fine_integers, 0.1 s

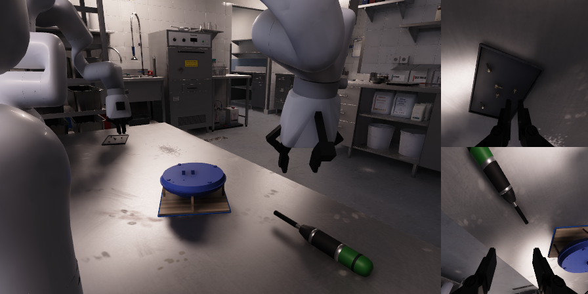R 529 -251 151, 14 21 -97, -85 53 0, 56. L 395 650 52, -1 -19 -98, 100 0 -1, 10. Camera 101 -587 343, 54 79 -30, 83 -56 1
52921,-25063,15141,-14132,25461,1753,5601,39483,65026,5170,21304,21221,-2163,993

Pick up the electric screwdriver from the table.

52742,-27709,14612,-15205,23858,2748,5601,39469,65039,5180,21306,21224,-2162,997
